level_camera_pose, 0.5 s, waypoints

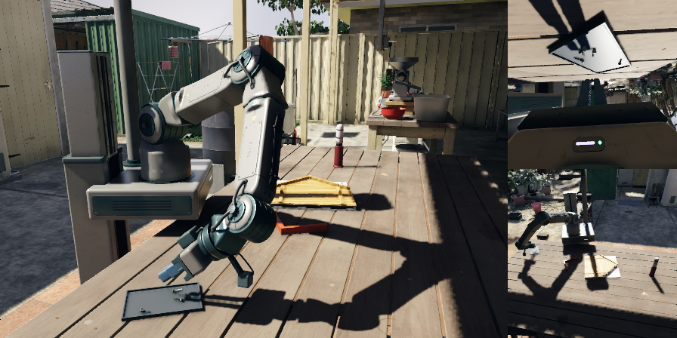R -173 395 698, -74 61 27, -32 3 -95, 6. Base. Camera 451, 0 25 97, 100 1 0
R457599425426561527468503405006 B500500500

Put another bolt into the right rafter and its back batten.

R486594465432568529501540408000
